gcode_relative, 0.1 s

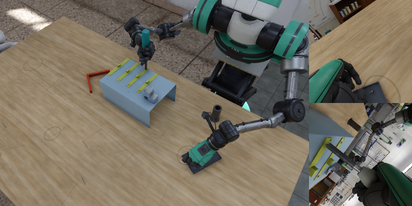R 505 -291 246, 91 40 -10, -42 90 -15, 0, tips 16 50 120, 24 46 124, 5 37 119, -10 39 72, -22 38 70. L 676 94 43, -7 -21 -97, -95 31 0, 2, tips 18 -34 106, 18 -60 108, 7 -43 74, -10 -40 66, -21 -39 59. Base. Camera 1146 260 1013, -50 -38 -78, -60 80 -1

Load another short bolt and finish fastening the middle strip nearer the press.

T1 G91 G1 X-0.1 Y0.2 Z-1.6
T2 G91 G1 X0.0 Y0.0 Z0.0 A0.0 B0.0 C0.0 S1.9
